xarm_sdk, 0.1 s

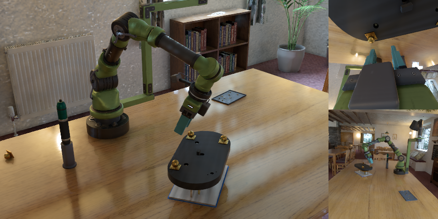R 398 67 155, -36 -19 -91, 52 -85 -3, 45. Camera 1268 -612 718, -74 52 -42, 58 81 -2
arm.set_servo_cartesian([398.3, 66.8, 155.2, -178.2, 24.1, 32.3])
arm.set_gripper_position(406)

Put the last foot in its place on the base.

arm.set_servo_cartesian([400.9, 24.6, 163.3, -178.4, 23.1, 26.2])
